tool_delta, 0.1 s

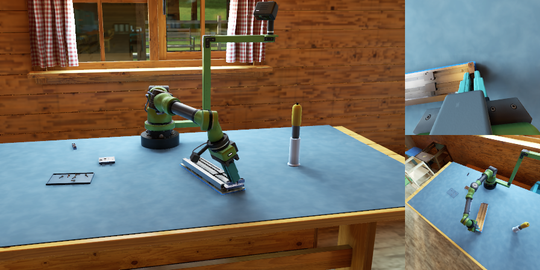R 101 521 1320, 37 91 19, 48 -1 -88, 12. Camera 570, 0 28 96, 100 0 0

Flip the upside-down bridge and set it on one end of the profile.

R499500503500500500488
